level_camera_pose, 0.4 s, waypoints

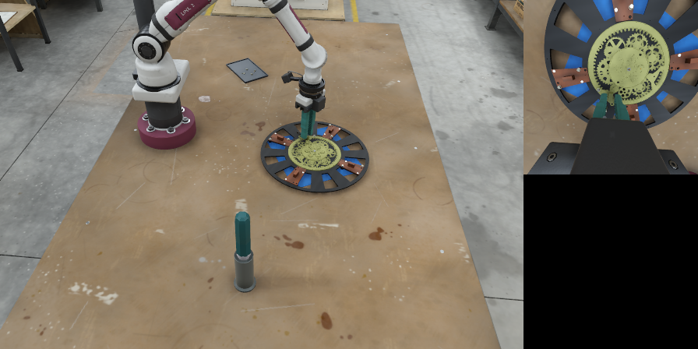R 134 765 981, 0 100 0, -71 0 -71, 14. Camera 1563, 0 69 72, 100 0 0
R534691495500600500429500429014

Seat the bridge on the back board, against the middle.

R534693495500600500428500430014
